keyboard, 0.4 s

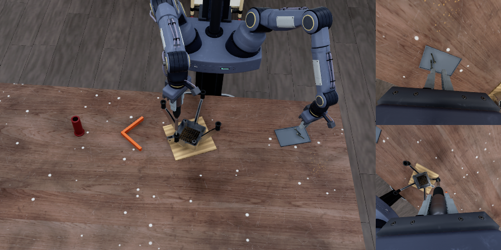R -14 1265 1019, -1 100 0, -61 -1 -79, 31. L 552 1558 1143, -16 98 10, -87 -9 -49, 15. Base. Camera 1661, 2 81 59, 100 -2 0

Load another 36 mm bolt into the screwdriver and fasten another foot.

R> x31 L> d14 f38 w1 k3 q18 l8
